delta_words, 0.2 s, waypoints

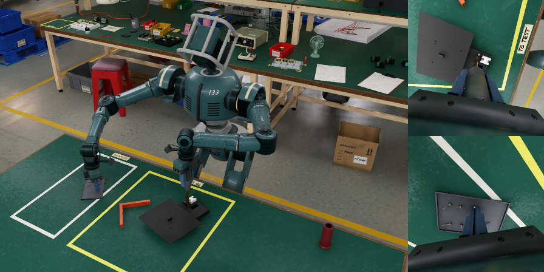R -504 1187 1450, 1 100 0, 47 0 -88, 2. L -78 1043 1313, -1 100 0, 63 1 77, 37. Base. Camera 1202, 0 53 85, 100 1 0

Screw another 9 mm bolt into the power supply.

R right 0 close 2 L right 1 down 5 tipright 1 close 37 B500500500
